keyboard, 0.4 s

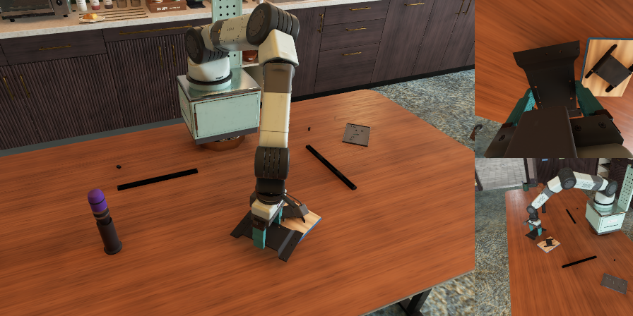R 73 678 596, 0 100 -1, 51 1 86, 80. Camera 1505, 0 59 80, 100 1 0

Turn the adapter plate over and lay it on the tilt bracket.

> d27 r4 w40 e15 x10
